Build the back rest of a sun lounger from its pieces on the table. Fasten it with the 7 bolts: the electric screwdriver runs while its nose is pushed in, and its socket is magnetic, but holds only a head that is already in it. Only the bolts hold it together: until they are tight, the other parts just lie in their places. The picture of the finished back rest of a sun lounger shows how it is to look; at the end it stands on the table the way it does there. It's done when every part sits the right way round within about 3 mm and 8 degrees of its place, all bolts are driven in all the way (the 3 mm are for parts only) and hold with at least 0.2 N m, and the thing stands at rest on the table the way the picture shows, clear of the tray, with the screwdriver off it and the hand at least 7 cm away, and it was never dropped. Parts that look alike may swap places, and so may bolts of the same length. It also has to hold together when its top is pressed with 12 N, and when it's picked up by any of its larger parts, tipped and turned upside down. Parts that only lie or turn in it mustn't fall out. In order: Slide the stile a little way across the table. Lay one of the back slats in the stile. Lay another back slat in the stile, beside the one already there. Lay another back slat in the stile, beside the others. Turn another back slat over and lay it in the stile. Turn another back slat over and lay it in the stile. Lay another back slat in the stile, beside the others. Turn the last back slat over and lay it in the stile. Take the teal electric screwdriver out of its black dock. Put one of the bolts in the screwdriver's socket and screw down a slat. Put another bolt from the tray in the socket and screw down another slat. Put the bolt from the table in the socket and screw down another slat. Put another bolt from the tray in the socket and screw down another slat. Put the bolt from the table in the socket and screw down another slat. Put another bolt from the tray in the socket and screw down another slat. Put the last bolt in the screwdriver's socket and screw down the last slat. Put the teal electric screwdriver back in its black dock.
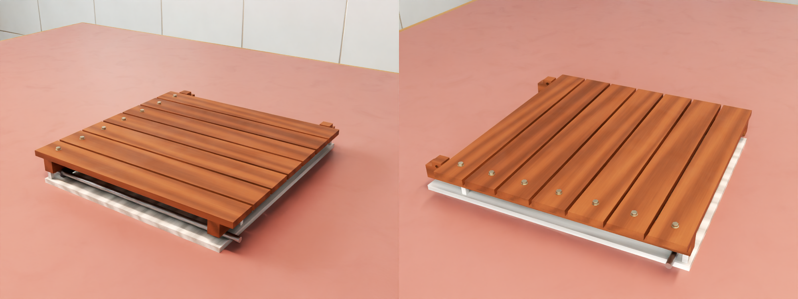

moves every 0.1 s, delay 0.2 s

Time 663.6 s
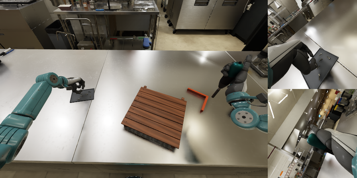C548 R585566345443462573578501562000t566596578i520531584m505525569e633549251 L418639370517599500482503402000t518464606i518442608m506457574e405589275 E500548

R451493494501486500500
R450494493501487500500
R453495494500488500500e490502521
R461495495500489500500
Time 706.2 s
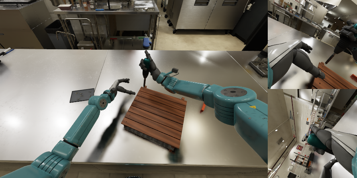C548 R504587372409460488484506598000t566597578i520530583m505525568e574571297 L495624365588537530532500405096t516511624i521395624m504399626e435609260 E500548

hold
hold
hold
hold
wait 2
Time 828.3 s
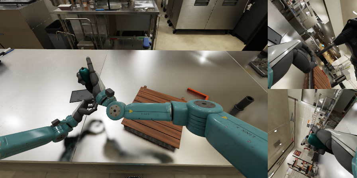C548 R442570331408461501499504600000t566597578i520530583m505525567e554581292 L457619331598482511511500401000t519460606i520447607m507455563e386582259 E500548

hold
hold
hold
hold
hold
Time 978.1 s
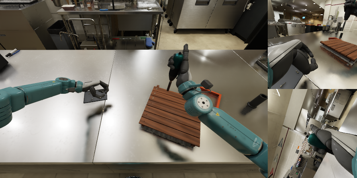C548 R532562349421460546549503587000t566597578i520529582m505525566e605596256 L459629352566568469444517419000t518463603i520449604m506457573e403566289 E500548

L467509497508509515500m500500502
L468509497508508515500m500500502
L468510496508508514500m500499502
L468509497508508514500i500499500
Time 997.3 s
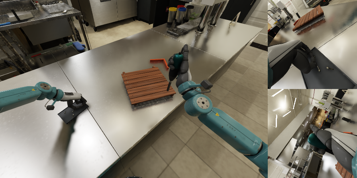C548 R532562349421460546549503587000t566597578i520529582m505525566e604596256 L419650345511598486423500436000t518460605i519447607m507455563e389564279 E500548

L502484500500500499500t500497499i500503499
R498499499 L504482499499499497500t500496498
R494498498500499499500e501497504 L506481499497497494500i501504498
R486496497500496499500e502493510 L509484499495496490500t500495497i501505497m500500499
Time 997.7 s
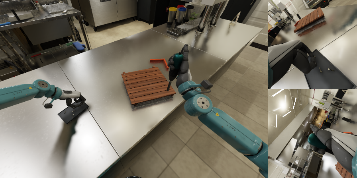C548 R532562349421460546549503587000t566597578i520529582m505525566e604596256 L419645344512598486424500436000t518460605i519447607m507456567e387561278 E500548

R477495496499494500500e503489518 L512488498494494488500t501494497
R468494494499492500500e499489522 L515493497494493486500i501506497m500499498
R461492492500491499500e494489524 L517493497493493485500t501493496i501506496m500499498
R457491491500490499500e490490526 L518493497493493484500m500499498
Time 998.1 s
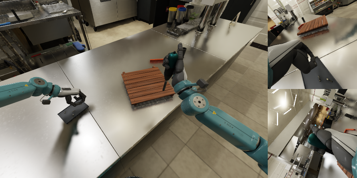C548 R524560347418460541544503590000t566597578i520529582m505525566e605593260 L424638343527594481429506430000t518460605i519447607m507456566e385560277 E500548

R456491492499489499500e488488528 L519493497493493483500m500500498
R456491492499489499500e486488528 L518494497492492483500
R456490492500489499500e484486529 L518493497492492484500
R455491492500489499500e482485528 L518494497493493484500
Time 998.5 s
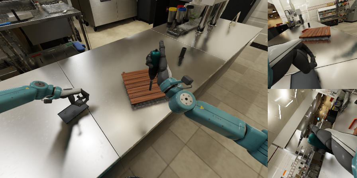C548 R506557344413460529530503595000t566597578i520529582m505525566e600590270 L433635342550583476439514422000t518460605i519447607m507455563e386564276 E500548

R456490492500489499500e479486526 L518493497493493484500
R457490492500489499500e479484526 L518493496493492484500
R459491492499489499500 L519494495492492484500
R459490493499490499500 L518495495492493484500
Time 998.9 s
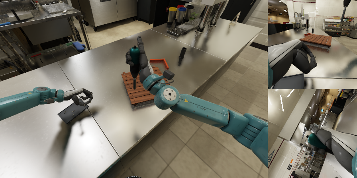C548 R489553340410460516516503599000t566597578i520529582m505525566e592585281 L440632341568568474450517415000t518460605i519447607m507455563e387568274 E500548

R457490494500490499500 L519494495493493483500
R458490494500490499500 L519494495493492483500
R462491494500491499500 L519494495493492484500
R471492495500493499500e479490510 L519495495493493485500
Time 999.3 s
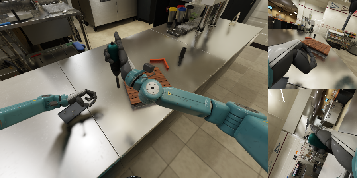C548 R471549336409460502501503600000t566597578i520529582m505525566e580581290 L449628339585547476464518408000t518460605i519447607m507455563e387573271 E500548

R481495496500496499500e488489508 L519496495493493485500
R491497498500498499500 L519496495493493485500
R497499500 L520495495493493484500t501493497
L520494496493492484500
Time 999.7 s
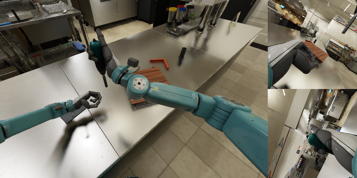C548 R457546334409460492490503599000t566597578i520529582m505525566e571578294 L458625337596521483480513403000t518460605i519447607m507455563e389579268 E500548

L520495496493492484500
L519495495493493485500
L518495495493494486500i502507496
L514496496495495489500
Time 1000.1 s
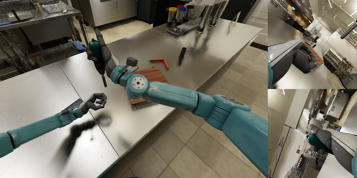C548 R457546334409460492490504599000t566597578i520529582m505525566e570578294 L467622336600497493493506400000t518460606i519447607m507455563e392587263 E500548

L510497497497496493500i501507496
L505498498498498496500
Lt501493496i500507496
hold
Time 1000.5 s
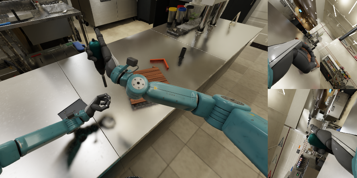C548 R457546334409460492490503599000t566597578i520529582m505525566e570578294 L472620335599483500500500400000t518460606i520448607m507455563e395592259 E500548

hold
Lt501492495i498506496
hold
hold
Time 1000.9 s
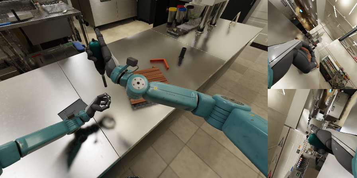C548 R457546334409460492490503599000t566597578i520529582m505525566e570578294 L472619335598482500500499400000t518460606i523449607m507455563e395592259 E500548

Li501506497
Lt501493496
hold
hold
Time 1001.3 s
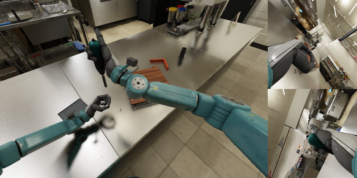C548 R457546334409460492490503599000t566597578i520529582m505525566e570578294 L472619335598482500500499400000t517459606i519449607m507455563e395592259 E500548

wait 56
R500497499
R500499500
hold
hold
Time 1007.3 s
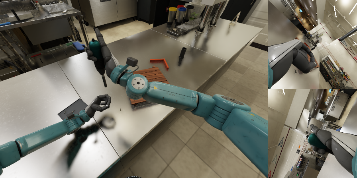C548 R457546334409460492490504599000t566597578i520529582m505525566e570577294 L472619335598482500500499400000t517459606i519449607m507455563e395592259 E500548

hold
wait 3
R500498499
R500496499e502492504
R501491499e504483508 L500499500
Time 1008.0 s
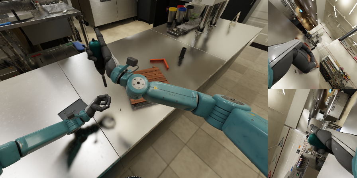C548 R457546334409460492490504599000t566597578i520529582m505525566e570578294 L472619335598482500500499400000t517459606i519449607m507455563e395592259 E500548

R502487500500501499500
R509488502500502499500 L498500500501501501500t501495497i501503498m500500502
R517492503500504499500 L494502500501502503500t501502500i500497500m500500504
R528499505500507499500 L488503501503503507500t500507501i498491501m499500508
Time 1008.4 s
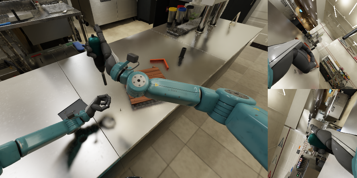C548 R458542334409460493491503599000t566597578i520529582m505525566e571573296 L472619335598482500500500400000t517459606i519449607m507455563e395592259 E500548

R537506506500509499500 L483503501505505510500t500509501i498490501
R544512508500510500500 L479504501506507512500
R547514509500511500500 L476504502507508514500t500503500m500500502
R548514510500511499500 L474505503508509515500m500500502
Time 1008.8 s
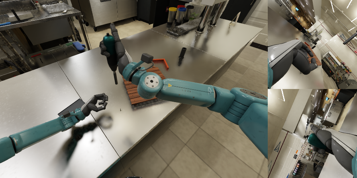C548 R471543336408461503502504600000t566597578i520529582m505525566e580571295 L467621335600493494494505400003t517465606i518440608m506455571e393589261 E500548

R548514510501511499500 L473505503508509515500
R548514509501512500500 L473505503508509515500
R547515508500512500500 L473505502508509516500m500501501
R547514507500511500500 L474506502508509516500
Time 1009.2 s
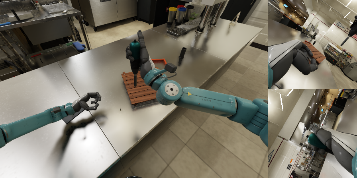C548 R489549341409461516516504599000t566597578i520529582m505525566e595574287 L457624335598513483481512402005t517467606i518438608m506455573e389582265 E500548

R547513508501511500500 L473507502508509515500i500501500m500501501
R546512508500511500500 L474506502508509515500m500500501
R545511507500511499500 L476505501507509514500
R541510507500510499500 L476505501507508515500
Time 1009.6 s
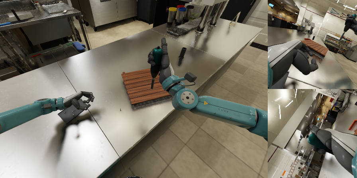C548 R510555345413461531532503595000t566597578i520529582m505525566e606576278 L445627336589537474466517408005t517467606i518438608m506457574e388576269 E500548

R536509507500509500500e514496487 L476505501508508515500
R526508505500507500500 L475505502508509515500
R517506503500505500500 L476506502508509515500
R508502501 L476505502508509515500
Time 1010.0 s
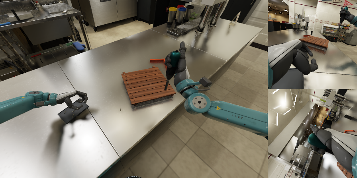C548 R529560348420461544547503588000t566596578i520529582m505525566e614575270 L433631336573561469449518416005t517467606i518439608m506456574e387571272 E500548

R503500500 L475505501508509516500
L475505501508509516500
L475506501508509516500
L475507501508509515500
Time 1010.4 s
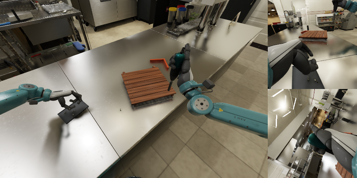C548 R532561349421460547550503587000t566596578i520529582m505525566e616575268 L421634337553579469435514426005t517467606i518439608m506456574e387567275 E500548

R499500500499500499500 L475507501508509515500
L475507501508509515500
R500499500 L476506501508508516500
L478505500507508515500
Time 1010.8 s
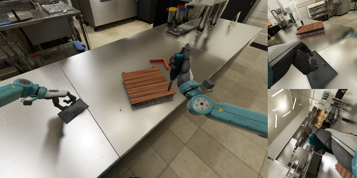C548 R532561349421461547550503587000t566596578i520529582m505525566e616575268 L410637337530592473423507436005t517467606i518439608m506456574e386564276 E500548

L480505500506507512500
L485505500505505509500
L490504500503503506500
L496501500501502503500
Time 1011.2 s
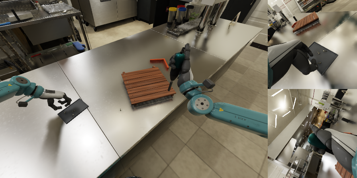C548 R532561349421461547550503587000t566596578i520529582m505525566e616575268 L400640338509598481416497445005t517467606i518439608m506456574e384561275 E500548

L499500500
hold
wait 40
L501503499
L502506498501499500500
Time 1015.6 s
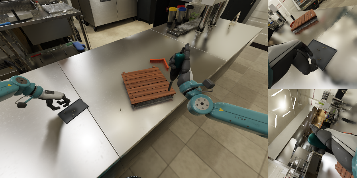C548 R532561349421461547550503587000t566596578i520529582m505525566e616575268 L398640338505598482415494447005t517467606i518439608m506456574e384560275 E500548

L502510496501498500500
L502513495500497500500
L502513496
L503511498
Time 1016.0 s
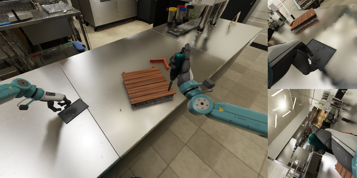C548 R532561349421461547550503587000t566596578i520529582m505525566e616575268 L399643337505598483416495446005t517467606i518439608m506456574e383561274 E500548

L502508499
L501505500
hold
hold
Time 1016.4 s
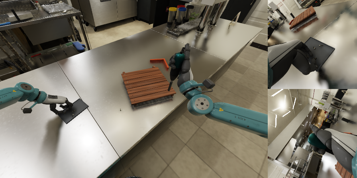C548 R532561349421461547550503587000t566596578i520529582m505525566e616575268 L400648336505598483417494445005t517467606i518439608m506456574e384563274 E500548

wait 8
L500501499
hold
L499502500
hold
L500501500
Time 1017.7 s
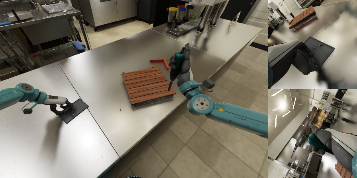C548 R532561349421461547550503587000t566596578i520529582m505525566e616575268 L400648336505598483417494445005t517467606i518439608m506456574e384564274 E500548

L500501499
L500502499
hold
L500502500
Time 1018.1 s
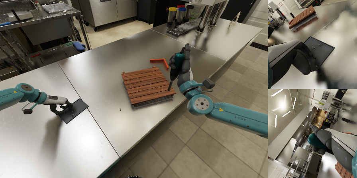C548 R532561349421461547550503587000t566596578i520529582m505525566e616575268 L400649336505598483417495445004t517467606i518439608m506456574e385564274 E500548

hold
L499502499
L499502499i500499501
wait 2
L500503499
hold
L500502499t500497500i500503501
Lt500498499i500501500
Lt501495498i501504499m500500497
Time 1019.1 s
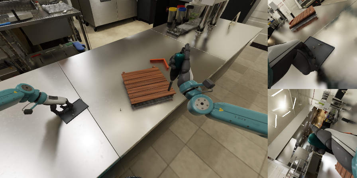C548 R532561349421461547550503587000t566596578i520529582m505525566e616575268 L400649336505598483417495445004t517467606i518439607m506456574e385565274 E500548

Lt501493496i501506497
L500500500500500500500m500500497
Lt500495499i500504499m500500497
Lm500500497
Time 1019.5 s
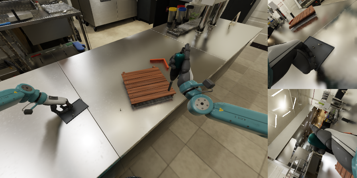C548 R532561349421461547550503587000t566596578i520529582m505525566e616575268 L400650336505598483417495445000t518461603i519445605m506456571e385565274 E500548

Lt500497499i500503499m500500497
Lt501496498i501505498m500500497
Lt501497499i501504499m500500497
Lt500501501i500500501m500500497
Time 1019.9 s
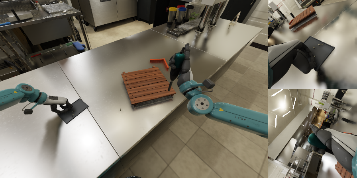C548 R532561349421461547550503587000t566596578i520529582m505525566e616575268 L400649336505598483417495445000t518459604i519446606m506456568e385565274 E500548

Lt500500501m500499498
L500501500t500497499i500503499
L500502500t500495497i501505497
Lm500500499
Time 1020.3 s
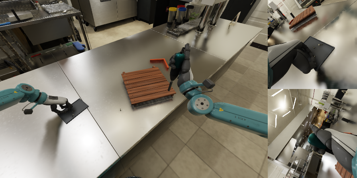C548 R532561349421461547550503587000t566596578i520529582m505525566e616575268 L400649336505598483417495445000t518460605i519446607m506456564e385565274 E500548

L500503499t500494497i501506497
hold
hold
Lm500499499
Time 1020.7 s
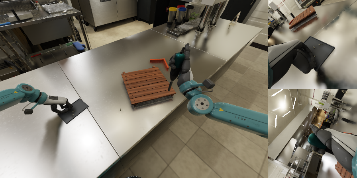C548 R532561349421461547550503587000t566596578i520529582m505525566e616575268 L400649336506598483417495445000t518459605i519446606m506456563e385565274 E500548

hold
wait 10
Le501507497
hold
L499502499
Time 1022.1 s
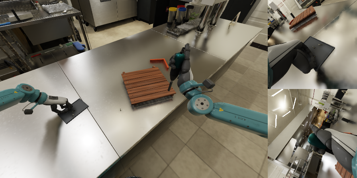C548 R532561349421461547550503587000t566596578i520529582m505525566e616575268 L400649336505598483417495445000t518459605i519446606m506455562e385565274 E500548

hold
hold
L499501499
L499500500
L499497500
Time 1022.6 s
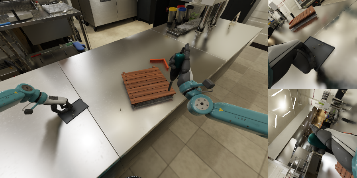C548 R532561349421461547550503587000t566596578i520529582m505525566e616575268 L400650336505598483417495445000t518459605i519446607m506455562e385566273 E500548

L500493500
L500487500
L501482500499499499500
R497499499 L504481500498498496500
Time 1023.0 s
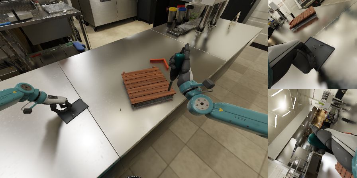C548 R532561349421461547550503587000t566596578i520529582m505525566e616575268 L400648336505598483417495445000t518459605i519446607m506455562e384565273 E500548

R492499498500498499500 L507483499497497493500
R483497497500496500500 L511486499495495490500
R475496495499495500500 L515490499494493488500
R466494493499493499500 L517493499493492486500
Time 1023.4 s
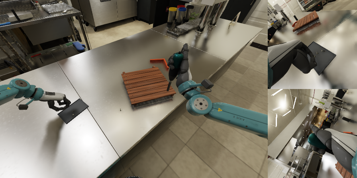C548 R530561348420461545548503588000t566596578i520529582m505525566e615575268 L402640336513597480419499442000t518459605i519446607m506455562e382562271 E500548

R461492492500492499500 L517494499493492486500
R459492492500492499500 L518494499493492485500t501494497
R459493493500492499500 L518494498493492485500
R458493493500491500500 L518494498492492485500
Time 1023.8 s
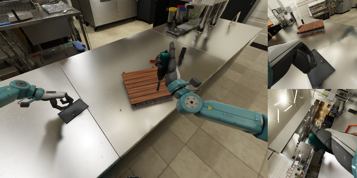C548 R517559346417461538540503591000t566596578i520529582m505525566e609577274 L409637335531591474425507434000t518459605i519446607m506455562e383564272 E500548

R457493492500491500500 L518494498492492485500
R457493491499491499500 L518494498493492485500
R457493491499492499500e474498519 L519493498493492485500
R457493491500492499500 L520493498492491484500
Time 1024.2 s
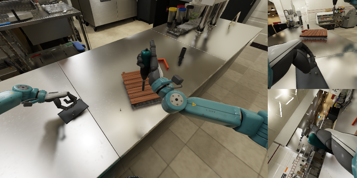C548 R499556342413460527529503596000t566596578i520529582m505525566e599580281 L418634335554579469436514424000t518459605i519446607m506455562e384568271 E500548

R457492490500491499500 L519495497492491484500
R456492490500491499500 L518494497493492485500
R456492491500491499500 L518494498493492486500
R457492493499491499500 L519495498493492485500
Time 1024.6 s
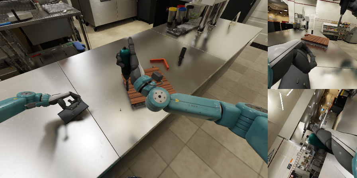C548 R478552337409460515515503599000t566596578i520529582m505525566e587580288 L428630333575558470452518414000t518459605i519446607m506455562e385571269 E500548

R458492494499491499500 L520495497493492485500
R458491493500492499500e468486514 L519495497493492485500
R458490493500492500500e468481514 L518495497493492485500
R463492494500493499500 L519496497492492485500
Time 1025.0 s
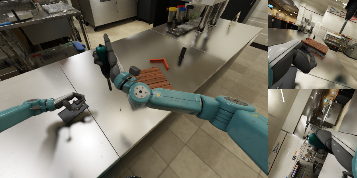C548 R460549333408460503501504600000t566596578i520529581m505525566e573578293 L436626333589538474466518408000t518459605i519446607m506455562e385575265 E500548

R470494494500494499500 L520496497492491485500
R479497496500495499500 L520496497493492485500
R486497497 L519495496493492486500
R493498499500499499500 L520495496493492486500
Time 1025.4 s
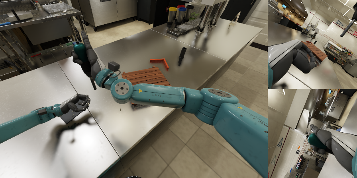C548 R445546330409460493491503600000t566596578i520529581m505525566e561573297 L445624332597514483481512403000t518459605i519446607m506455562e385580261 E500548

L520494496493492485500
L518495497493493487500
L515496498495494489500
L511497499497495492500
